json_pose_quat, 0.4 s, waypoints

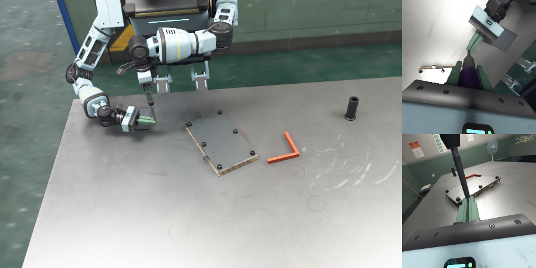R 476 -93 100, 18 98 -8, 98 -18 0, 3. L 478 -87 258, 0 0 -100, -99 -17 0, 34. Base. Camera 1749 168 1287, -70 -4 -71, 2 100 -8
{"right": {"position": [0.476, -0.093, 0.100], "rotation": [0.435, -0.566, -0.469, -0.521], "gripper": 0.003}, "left": {"position": [0.478, -0.087, 0.258], "rotation": [0.002, -0.765, 0.645, 0.001], "gripper": 0.034}, "base": [0.000, 0.000, 0.000]}

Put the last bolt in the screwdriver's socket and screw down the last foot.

{"right": {"position": [0.476, -0.093, 0.102], "rotation": [0.436, -0.564, -0.468, -0.522], "gripper": 0.005}, "left": {"position": [0.478, -0.086, 0.260], "rotation": [0.002, -0.763, 0.646, 0.002], "gripper": 0.000}}
